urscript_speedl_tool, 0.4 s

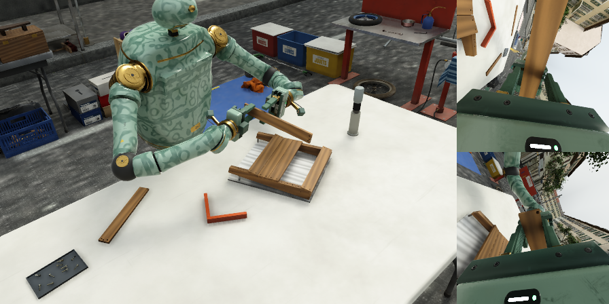R 40 652 1186, 59 0 81, 14 -98 -10, 38. L 89 660 1179, -59 0 -81, 14 -99 -10, 50. Base. Camera 893, -3 57 82, 100 6 0

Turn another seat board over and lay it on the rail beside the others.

speedl(in_tool([0.000, 0.000, 0.000, 0.00, 0.00, 0.00]), a=5) # right
rq_move(189) # right
speedl(in_tool([0.001, 0.001, 0.002, 0.00, 0.00, 0.00]), a=5) # left
rq_move(157) # left
set_base([0.000, 0.000, 0.000])
